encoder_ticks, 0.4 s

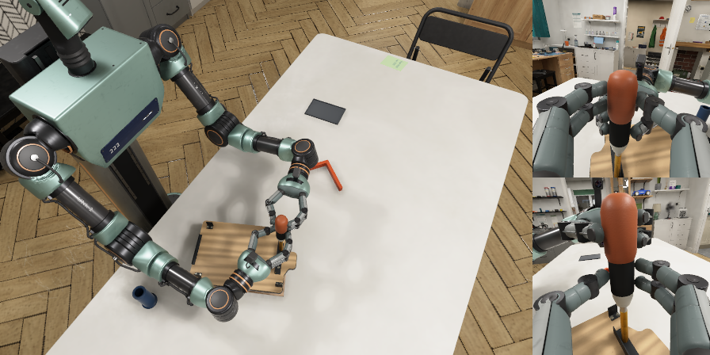R joints 33 2 63 90 -83 6, 619 -21 206, 13 99 -1, 99 -13 -1, 28, tips 0 -22 144, 12 23 146, -12 23 146. L joints 30 -2 76 85 -78 17, 620 -6 254, 21 -98 0, -98 -21 2, 27, tips 0 23 145, 12 -21 146, -12 -21 146. Torso joints 671. Base. Camera 833 -365 1088, -32 46 -83, 86 51 -5
2423,2068,2765,3073,1098,2119,28,0,-22,144,12,23,146,-12,23,146,2388,2025,2912,3015,1165,2244,27,0,23,145,12,-21,146,-12,-21,146,671,0,0,2048

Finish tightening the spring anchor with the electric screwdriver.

2422,2068,2774,3072,1099,2126,42,0,-30,145,12,29,146,-12,30,147,2388,2024,2918,3013,1165,2249,13,0,-9,129,12,4,135,-12,5,134,671,0,0,2048
